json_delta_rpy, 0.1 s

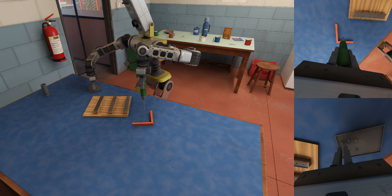R 438 -229 38, 0 1 -100, -34 -94 -1, 8. L 401 339 267, 0 0 -100, -83 -56 0, 28. Base. Camera 977 959 734, -59 -60 -55, -71 70 -1

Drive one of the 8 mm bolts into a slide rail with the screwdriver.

{"right": {"position": {"x": 1.0, "y": -0.5, "z": -4.7}, "rotation": {"roll": -0.5, "pitch": 0.0, "yaw": 0.5}, "grip": 0.08}, "left": {"grip": 0.00}}
